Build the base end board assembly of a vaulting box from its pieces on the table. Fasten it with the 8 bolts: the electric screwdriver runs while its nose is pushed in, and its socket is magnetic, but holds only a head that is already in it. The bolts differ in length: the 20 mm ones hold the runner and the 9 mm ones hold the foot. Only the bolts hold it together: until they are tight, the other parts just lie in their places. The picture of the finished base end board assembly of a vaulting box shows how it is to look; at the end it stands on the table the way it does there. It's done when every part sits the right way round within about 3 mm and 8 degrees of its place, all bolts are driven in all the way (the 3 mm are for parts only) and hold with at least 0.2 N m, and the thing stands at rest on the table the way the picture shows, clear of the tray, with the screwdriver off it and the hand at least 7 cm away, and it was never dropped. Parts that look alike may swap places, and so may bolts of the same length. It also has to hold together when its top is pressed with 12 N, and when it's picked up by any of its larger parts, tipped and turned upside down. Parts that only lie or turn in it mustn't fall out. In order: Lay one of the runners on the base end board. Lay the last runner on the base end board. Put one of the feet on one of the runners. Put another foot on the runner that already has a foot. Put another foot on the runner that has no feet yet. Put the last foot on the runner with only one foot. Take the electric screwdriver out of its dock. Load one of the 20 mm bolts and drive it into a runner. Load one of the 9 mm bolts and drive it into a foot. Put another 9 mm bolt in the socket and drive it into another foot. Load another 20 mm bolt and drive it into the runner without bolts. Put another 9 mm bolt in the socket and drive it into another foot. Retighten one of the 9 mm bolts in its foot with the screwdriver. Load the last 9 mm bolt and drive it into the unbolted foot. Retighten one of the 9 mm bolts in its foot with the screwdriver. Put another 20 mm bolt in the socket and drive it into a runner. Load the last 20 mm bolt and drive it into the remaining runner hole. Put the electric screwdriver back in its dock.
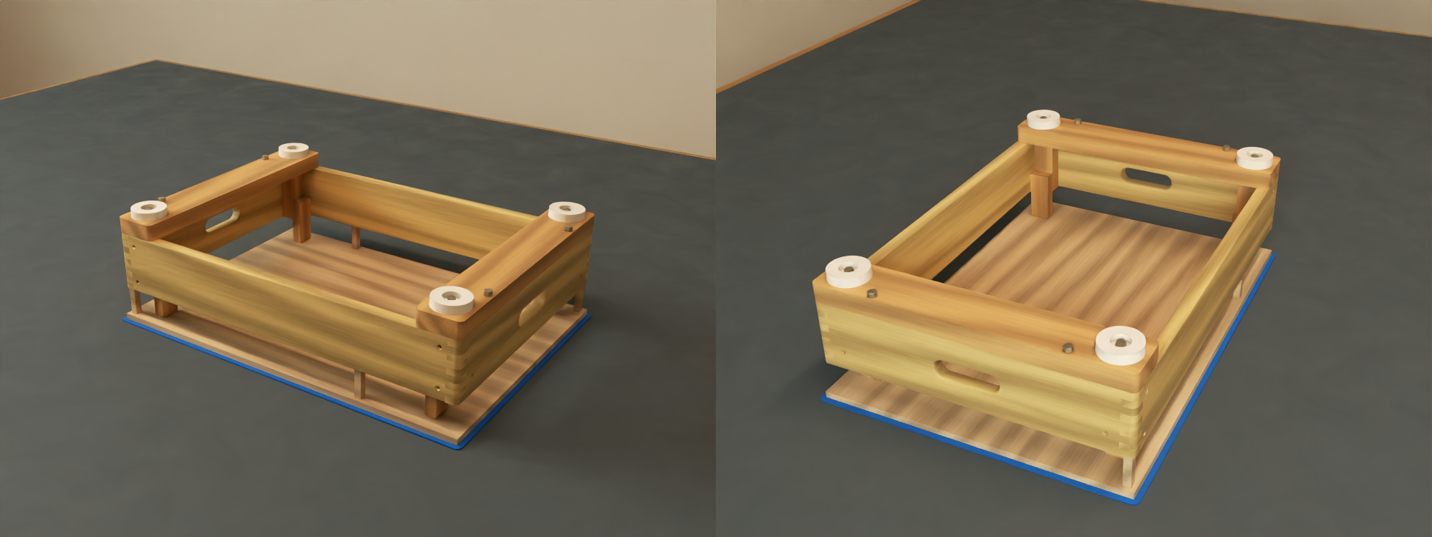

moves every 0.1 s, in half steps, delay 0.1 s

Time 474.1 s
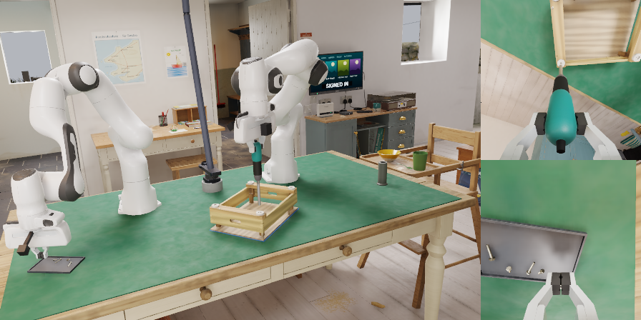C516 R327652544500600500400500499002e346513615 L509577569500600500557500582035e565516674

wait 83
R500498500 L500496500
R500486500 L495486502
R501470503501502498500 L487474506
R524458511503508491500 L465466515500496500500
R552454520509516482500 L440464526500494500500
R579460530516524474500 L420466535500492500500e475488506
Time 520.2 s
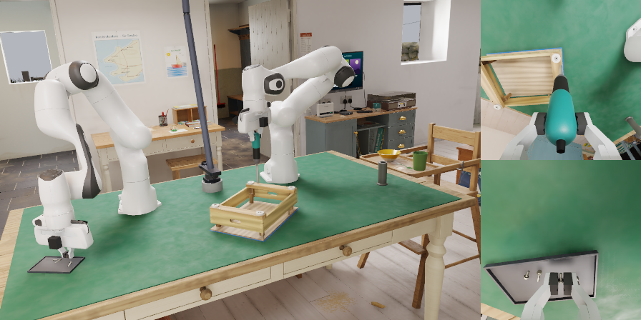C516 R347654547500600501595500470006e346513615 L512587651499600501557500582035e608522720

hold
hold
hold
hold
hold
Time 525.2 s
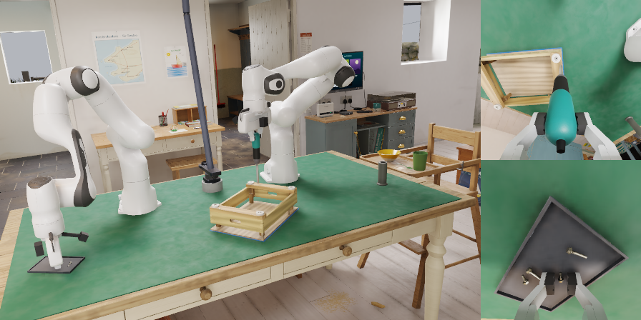C516 R341657539500600501546501411014e348517608 L512587651499600501557500582035e608522720

R500494500e494498506
R500484500
R504480501500500500496 Le496496505
R511490506
R511502510
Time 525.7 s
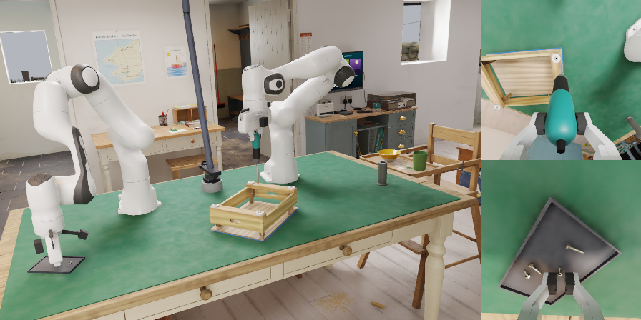C516 R342654539500600501546501411010e349515611 L512587651499600501557500582035e608522721

hold
hold
hold
hold
hold
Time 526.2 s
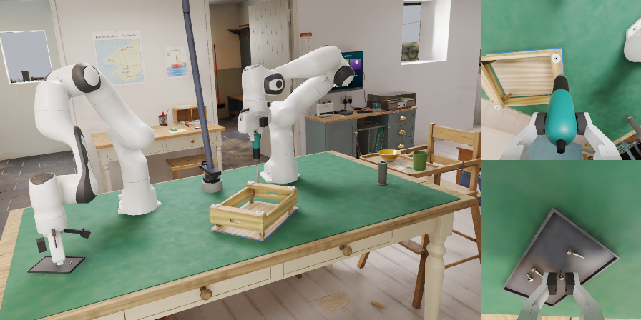C516 R343654540500600501546501411010e349515611 L512587651499600501557500582035e608522721

hold
hold
hold
hold
hold
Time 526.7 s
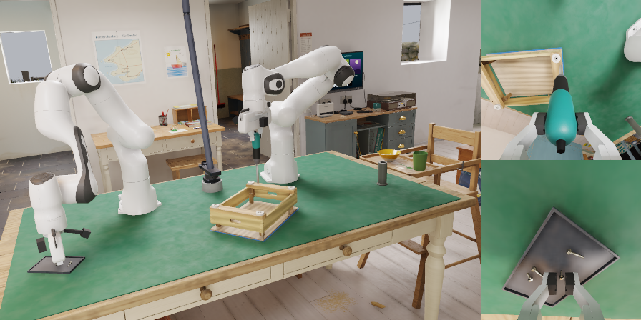C516 R343654540500600501546501411010e349515611 L512587651499600501557500582035e608522721

hold
hold
hold
hold
hold
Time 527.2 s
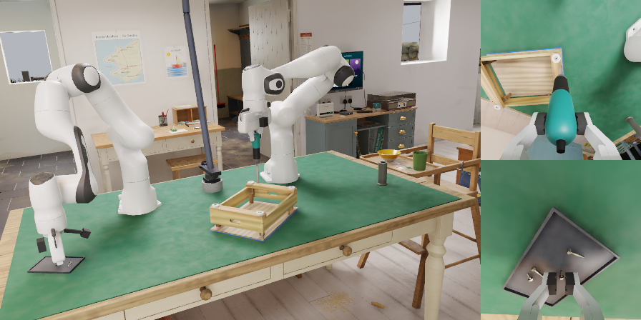C516 R343654540500600501546501411010e349515611 L512587651499600501557500582035e608522721

hold
hold
hold
hold
hold
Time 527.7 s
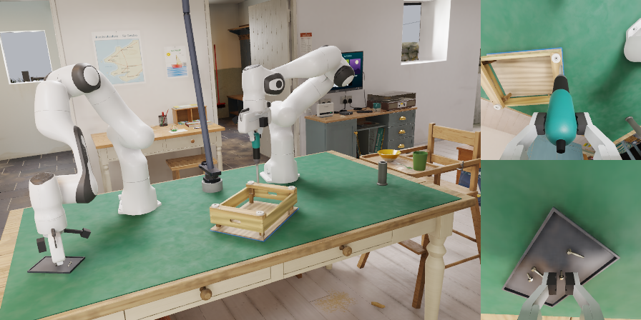C516 R343654540500600501546501411010e349515611 L512587651499600501557500582035e608522721

hold
hold
hold
hold
hold
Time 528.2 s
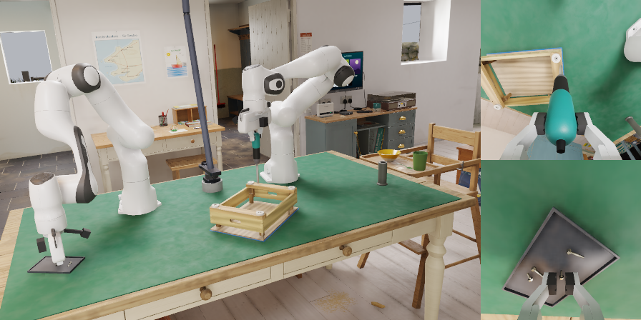C516 R343654540500600501546501411010e349515611 L512587651499600501557500582035e608522721

hold
hold
hold
hold
hold
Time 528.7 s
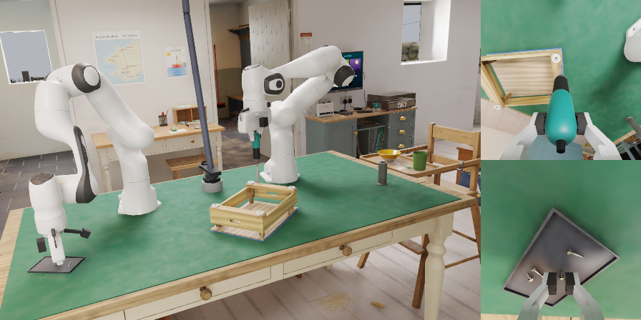C516 R343654540500600501546501411010e349515611 L512587651499600501557500582035e608522721

hold
hold
hold
hold
hold
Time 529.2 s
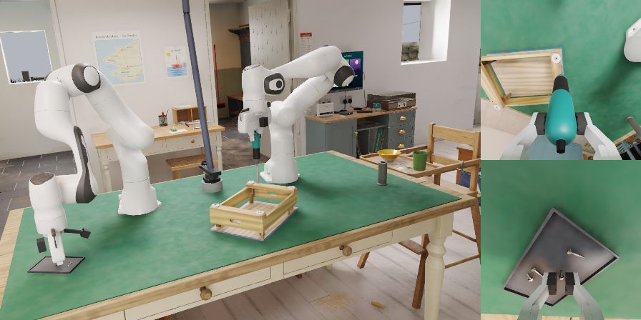C516 R343654540500600501546501411010e349515611 L512587651499600501557500582035e608522721

hold
hold
hold
hold
hold
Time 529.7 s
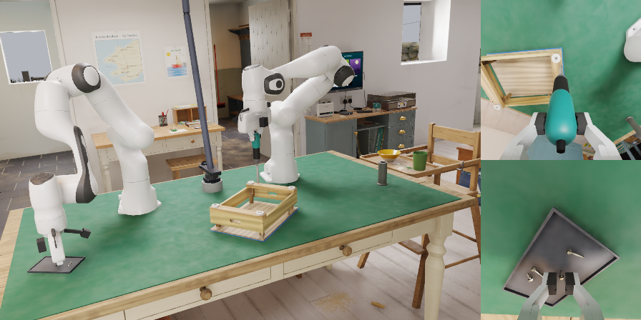C516 R343654540500600501546501411010e349515611 L512587651499600501557500582035e608522721

hold
hold
hold
hold
hold
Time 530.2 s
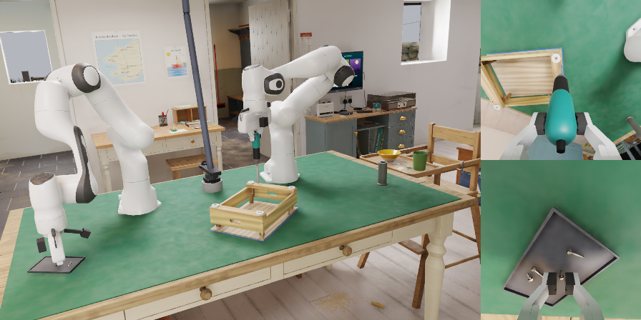C516 R343654540500600501546501411010e349515611 L512587651499600501557500582035e608522721

hold
hold
hold
hold
hold
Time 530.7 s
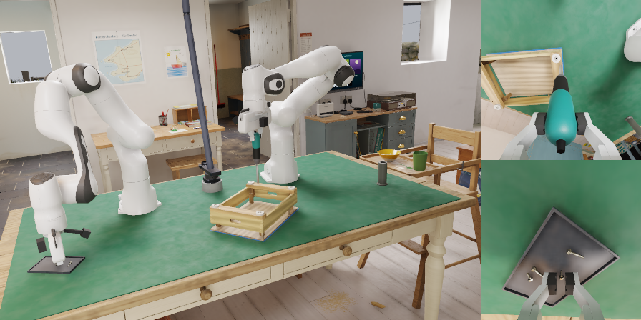C516 R343654540500600501546501411010e349515611 L512587651499600501557500582035e608522721

hold
R502502501498498499500
R504506499
R504508501497498501500
R502506501
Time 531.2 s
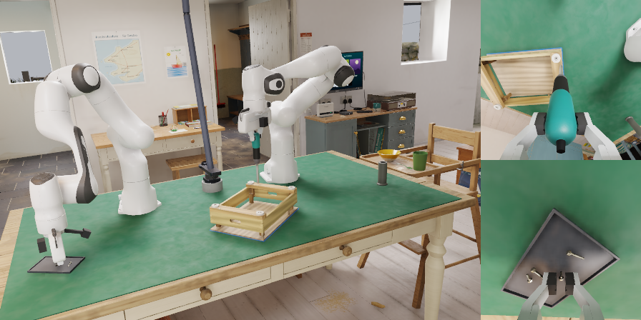C516 R343655540501600500547500412010e349515610 L512587651499600501557500582035e608522721

R500504500
R501504498
R500504500
R497504501
R500504500
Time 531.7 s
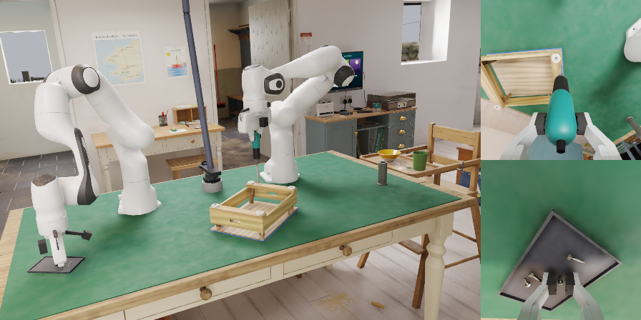C516 R343656541500600500547500412010e349516609 L512587651499600501557500582035e608522721

R500502500
hold
hold
hold
hold
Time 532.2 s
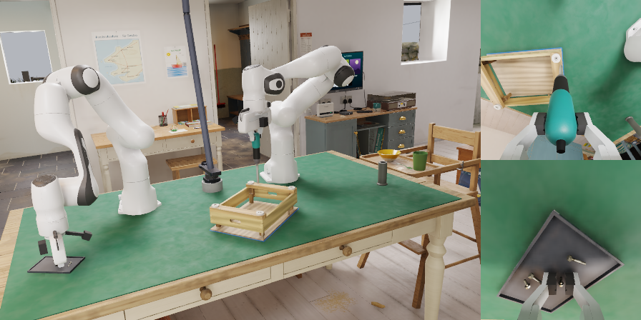C516 R343657541500600500547500412010e349516609 L512587651499600501557500582035e608522721

hold
hold
hold
hold
R500502500
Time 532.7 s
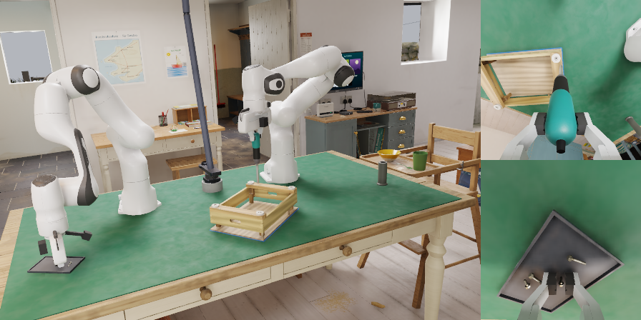C516 R343657541500600500547500412010e349516609 L512587651499600501557500582035e608522721

R502502501
hold
hold
hold
hold
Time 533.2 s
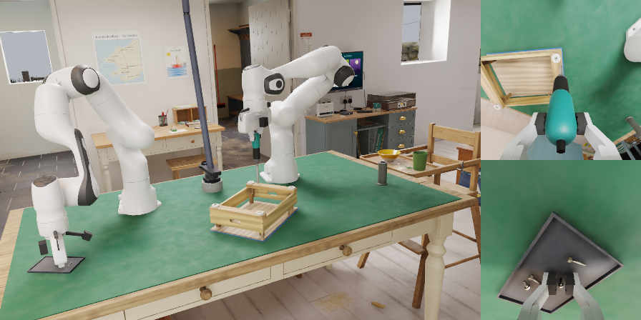C516 R343657541500600500547500412010e349516609 L512587651499600501557500582035e608522721

hold
hold
hold
hold
hold
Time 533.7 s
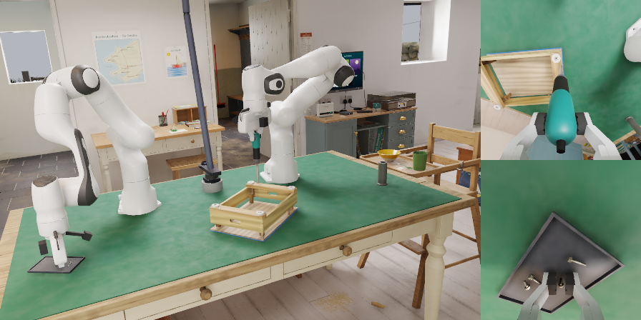C516 R343657541500600500547500412010e349516609 L512587651499600501557500582035e608522721

R500500500500500500490
hold
hold
hold
hold
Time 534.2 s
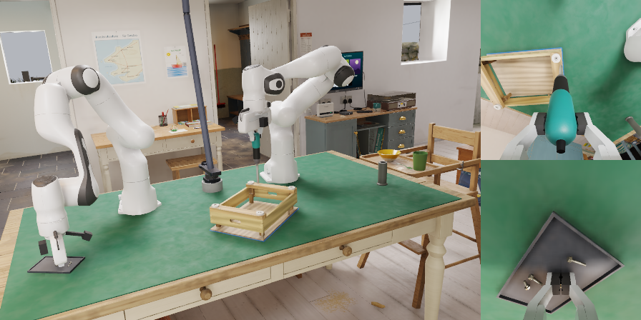C516 R343657541500600500547500412002e349516609 L512587651499600501557500582035e608522721

hold
hold
R498496499
R498490499
R498484499
